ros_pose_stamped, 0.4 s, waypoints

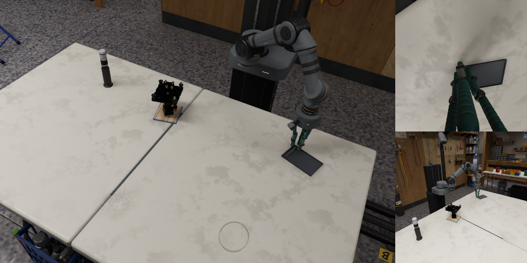R 418 361 22, 0 0 -100, -25 97 0, 22. Base. Camera 1534 391 1098, -64 -29 -71, -45 89 4
pose: {position: {x: 0.4179, y: 0.3615, z: 0.0218}, orientation: {x: 0.128, y: -0.992, z: -0.002, w: 0.000}}
gripper: {position: 0.0222}
base: {forward: 0.0000, left: 0.0000, turn_left: 0.000}

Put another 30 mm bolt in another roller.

pose: {position: {x: 0.4182, y: 0.3619, z: 0.0201}, orientation: {x: 0.128, y: -0.992, z: -0.002, w: 0.000}}
